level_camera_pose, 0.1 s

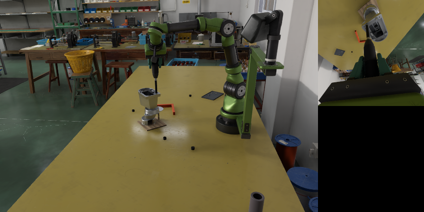R -32 303 1232, -7 82 57, -99 1 -12, 37. Camera 648, -1 39 92, 100 4 0
R492576558493582557401501488037

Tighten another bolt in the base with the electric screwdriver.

R492576558493582557401501488027
